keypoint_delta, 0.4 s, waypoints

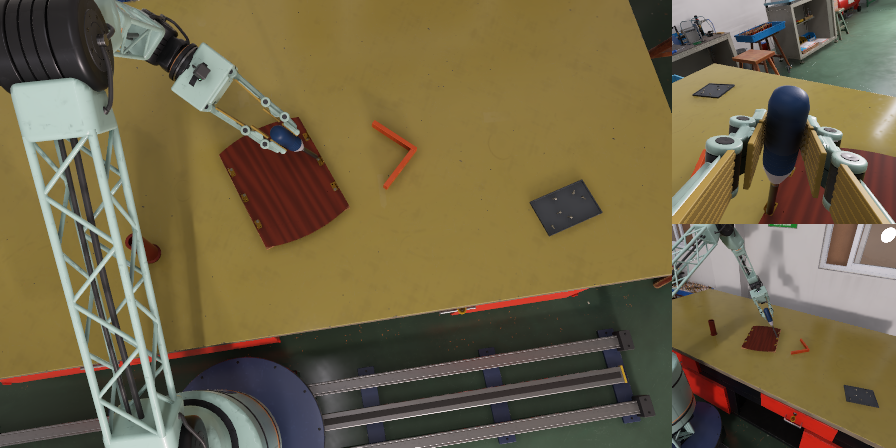R -121 1043 524, 80 32 -51, -60 35 -72, 35. Base. Camera 1235, -1 95 30, 100 1 0

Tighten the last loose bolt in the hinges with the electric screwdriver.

R529476549479537483485511495 B500500500
